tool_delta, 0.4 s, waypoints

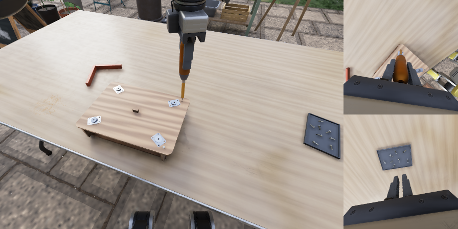R 471 302 267, -2 100 2, -49 1 -87, 10. L 35 230 361, 0 100 0, 17 0 -99, 30. Base. Head 0 52. Camera 451, 0 79 62, 100 0 0

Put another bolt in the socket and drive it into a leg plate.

R508496552500503507501 L500500499500500500470 B500500500 E499500
